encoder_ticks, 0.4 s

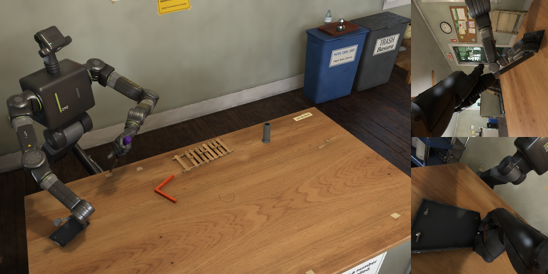R joints 71 28 -83 30 102 -109 -154, 475 -337 762, -8 4 -100, -90 42 9, 3, tips 18 34 106, 18 60 108, 6 43 74, -10 40 66, -21 39 59. L joints 66 17 -59 86 -104 33 114, 584 -118 1023, 71 -44 -55, 29 89 -34, 0, tips 64 -97 79, 21 -29 72, 5 -27 62, -11 -25 57, -29 -45 74. Torso joints 278. Base. Camera 1587 -850 2001, -49 63 -59, 81 59 -5
2856,2370,1104,2385,3207,804,299,3,18,34,106,18,60,108,6,43,74,-10,40,66,-21,39,59,2800,2236,1372,3031,864,2422,3343,0,64,-97,79,21,-29,72,5,-27,62,-11,-25,57,-29,-45,74,278,0,0,2048

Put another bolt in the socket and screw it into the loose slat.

2850,2355,1102,2351,3199,809,278,3,18,34,107,18,59,108,7,44,74,-10,40,65,-21,39,59,2802,2235,1372,3029,866,2424,3344,0,64,-96,80,22,-29,69,5,-28,61,-11,-26,54,-29,-45,74,278,0,0,2048
